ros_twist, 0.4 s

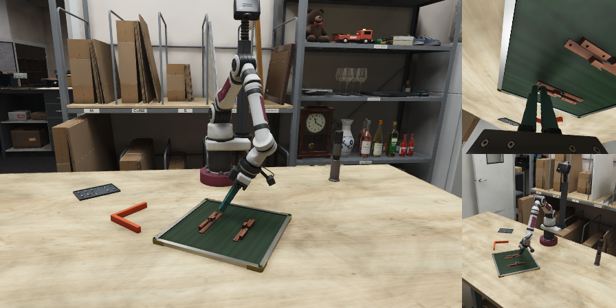R 359 -23 801, -17 -47 -86, 98 -19 -9, 6. Camera 1264 -126 1212, -96 13 -25, 13 99 2

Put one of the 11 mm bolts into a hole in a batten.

twist: {linear: {x: -0.002, y: 0.000, z: -0.019}, angular: {x: 0.00, y: 0.00, z: 0.00}}
gripper: {position: 0.000}
